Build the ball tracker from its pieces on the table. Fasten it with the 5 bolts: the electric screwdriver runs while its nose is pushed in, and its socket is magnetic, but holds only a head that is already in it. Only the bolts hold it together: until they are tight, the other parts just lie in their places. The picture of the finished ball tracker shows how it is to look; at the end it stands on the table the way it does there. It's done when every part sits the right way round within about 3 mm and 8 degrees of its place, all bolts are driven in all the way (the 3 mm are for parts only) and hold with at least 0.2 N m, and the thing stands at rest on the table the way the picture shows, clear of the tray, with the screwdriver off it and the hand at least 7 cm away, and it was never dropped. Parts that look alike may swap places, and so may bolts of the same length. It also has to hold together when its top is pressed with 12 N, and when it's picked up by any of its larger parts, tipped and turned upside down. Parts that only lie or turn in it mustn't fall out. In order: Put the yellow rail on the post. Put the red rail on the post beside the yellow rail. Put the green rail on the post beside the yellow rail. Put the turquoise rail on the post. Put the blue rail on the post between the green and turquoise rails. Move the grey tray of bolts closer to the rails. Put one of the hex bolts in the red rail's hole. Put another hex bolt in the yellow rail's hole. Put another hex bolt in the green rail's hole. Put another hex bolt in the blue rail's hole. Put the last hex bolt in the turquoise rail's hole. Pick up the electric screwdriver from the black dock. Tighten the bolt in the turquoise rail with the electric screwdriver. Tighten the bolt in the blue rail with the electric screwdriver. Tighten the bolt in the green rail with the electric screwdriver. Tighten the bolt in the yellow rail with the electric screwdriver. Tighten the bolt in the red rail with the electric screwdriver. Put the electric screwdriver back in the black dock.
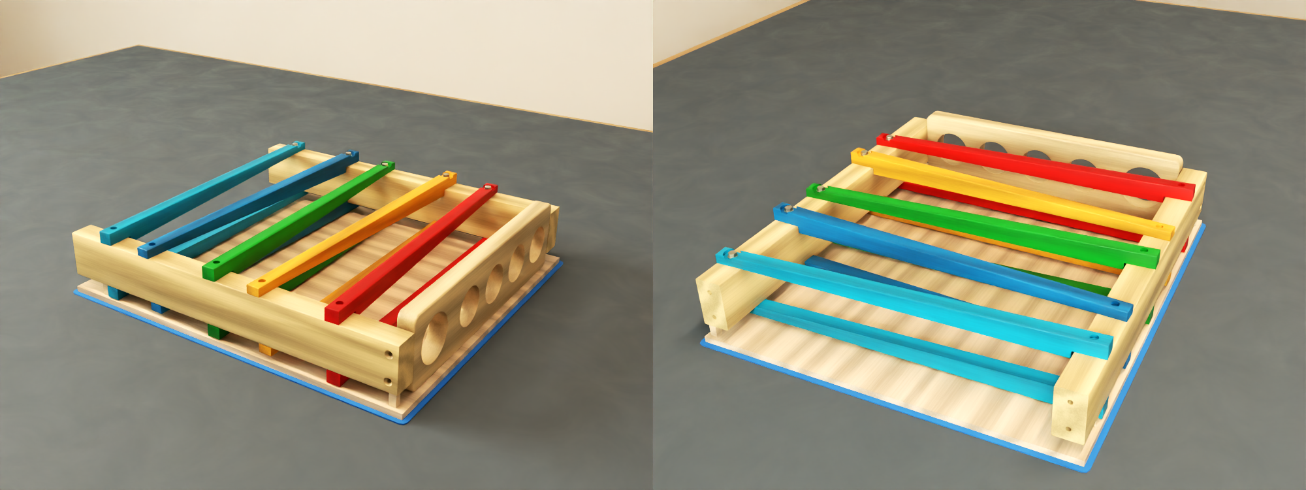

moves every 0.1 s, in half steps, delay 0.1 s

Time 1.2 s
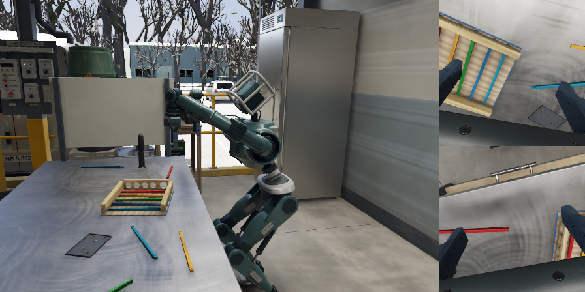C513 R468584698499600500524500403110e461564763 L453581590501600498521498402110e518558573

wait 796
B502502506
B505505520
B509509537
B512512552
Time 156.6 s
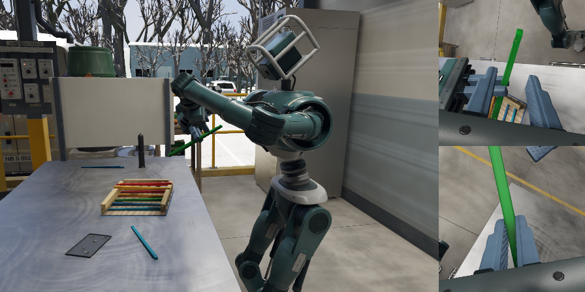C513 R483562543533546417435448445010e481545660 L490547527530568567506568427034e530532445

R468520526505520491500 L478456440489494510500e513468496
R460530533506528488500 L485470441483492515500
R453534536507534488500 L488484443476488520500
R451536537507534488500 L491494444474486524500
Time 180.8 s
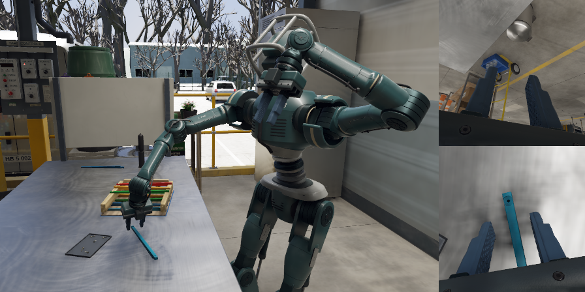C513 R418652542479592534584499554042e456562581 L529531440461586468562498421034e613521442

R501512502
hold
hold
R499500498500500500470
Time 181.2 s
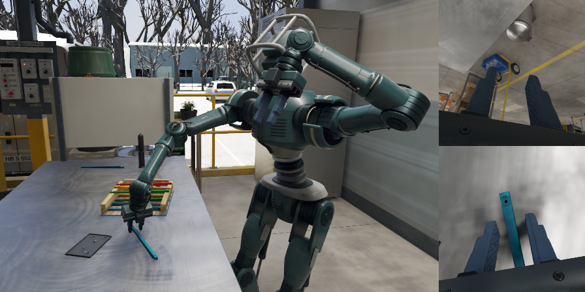C513 R418655542479592533584499554030e457564581 L529531440461586468562498421034e613521442

hold
R500500500
hold
hold
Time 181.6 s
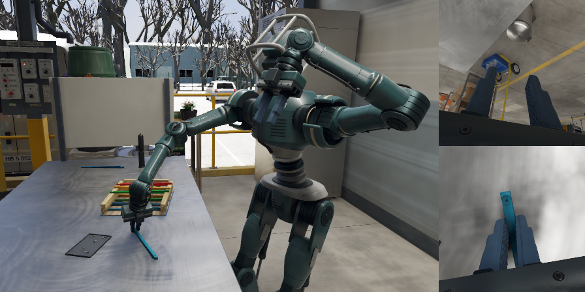C513 R418655542479592533584499554010e457564580 L529531440461586468562498421034e613521442

hold
R500500500
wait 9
R500496500
R500490500
R500478500
R498468501
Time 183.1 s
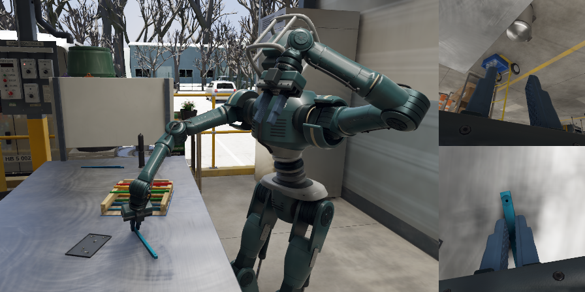C513 R418654542479592533584499554010e456563581 L529531440461586468562498421034e613521442

R495458504500496500500
R491452509499492498500
R481452520498486496500
R471458532497478495500
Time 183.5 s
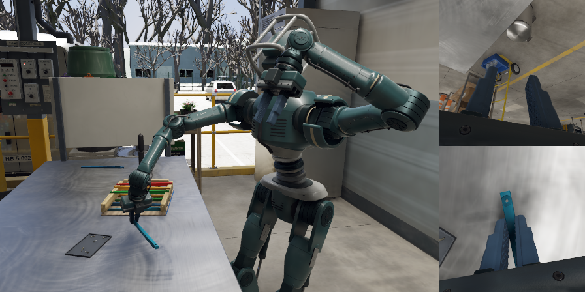C513 R416645543478592532582499558010e453557585 L529531440461586468562498421034e613521442

R463468542497468493500
R456476548497464493500
R455482550496462495500
R457484549496464497500
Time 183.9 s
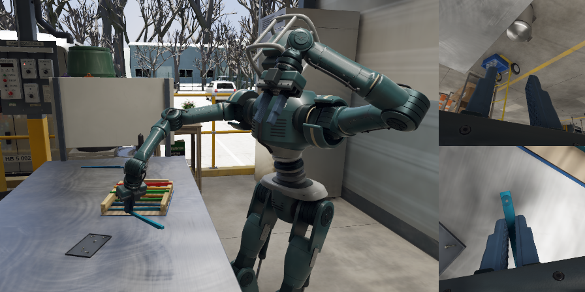C513 R408638552476594525566497575010e450551597 L529531440461586468562498421034e613521442

R459482549497464499500e496478555
R460482546497466499500
R458482547497464499500
R455480549498462501500
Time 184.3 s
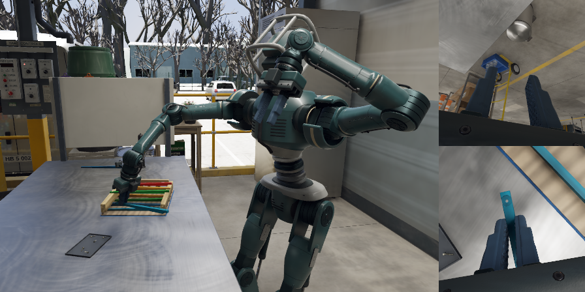C513 R400635562472595516545498589010e449547609 L529531439461586468562498421034e613521442

R455480550500462504500
R457482549498462505500
R458482547499464507500
R457484545502466508500
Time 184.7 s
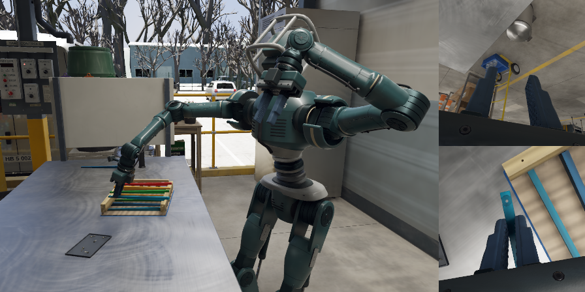C513 R391631572466594506519500598010e450545621 L529531440461586468562498421034e613521442

R462488541502468508500
R465492539502470508500
R475506530501476506500
R482520522500482504500
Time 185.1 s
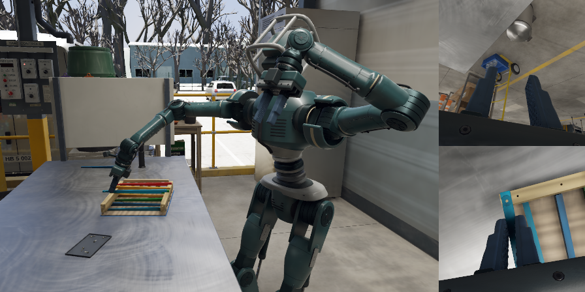C513 R383629580460592499496499600010e452544629 L529531440461586468562498421034e613521442

R490534511
R496538506
R500532500e497508484
R501522502
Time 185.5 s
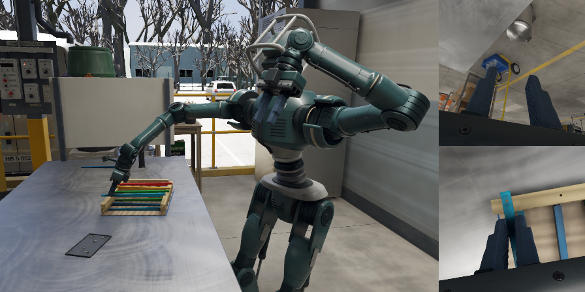C513 R382635583459591497490499600010e452547629 L529531440461586468562498421034e613521442

hold
hold
R500500500500498500500
hold
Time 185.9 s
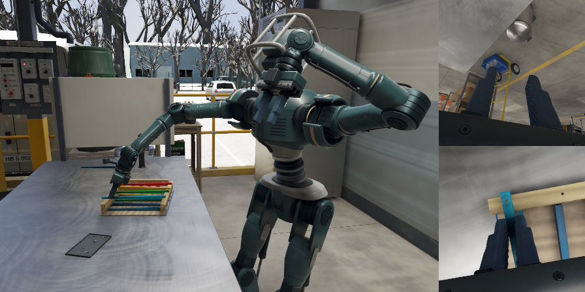C513 R382637583459591497490499600010e452548627 L529531440461586468562498421034e614521442

hold
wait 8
R501504497
R501508497
R502514499503500501500
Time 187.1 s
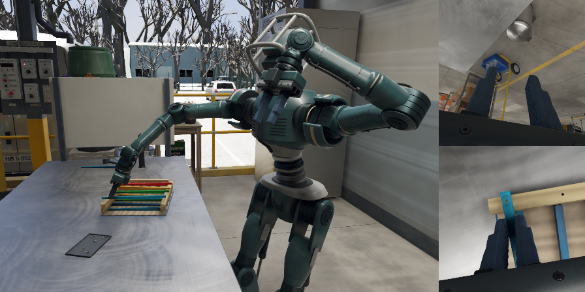C513 R382638583459591496490499599010e452548627 L529531440461586468562498421034e614521442

R503516501504500503500
R503514501
R500510500
R500506500
